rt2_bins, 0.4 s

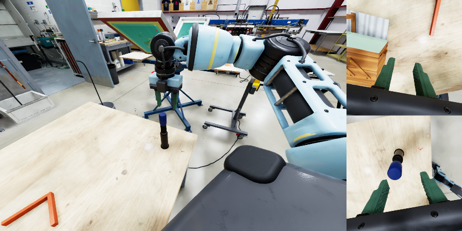R 517 -268 286, -1 0 -100, -83 -55 1, 58. L 446 337 236, 0 0 -100, -2 -100 0, 34. Base. Head -37 39. Camera 185 -51 553, 62 -46 -63, -60 -80 0

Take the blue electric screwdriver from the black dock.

0 137 137 111 128 127 145 120 128 128 128 128 128 128 175 128 128 128 128 128
